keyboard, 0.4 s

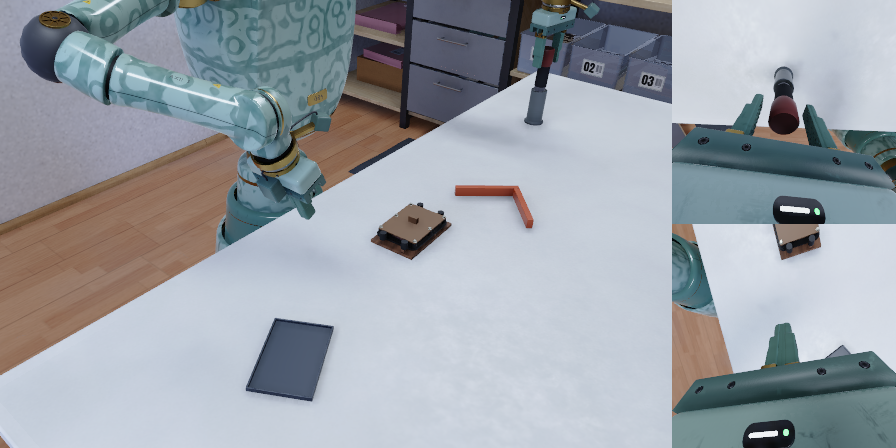R -48 546 861, 28 91 31, 75 0 -66, 0. L 513 520 1507, 0 100 0, -78 0 -62, 56. Base. Camera 1446, 0 55 83, 100 0 0

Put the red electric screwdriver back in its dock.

L> a1 r58
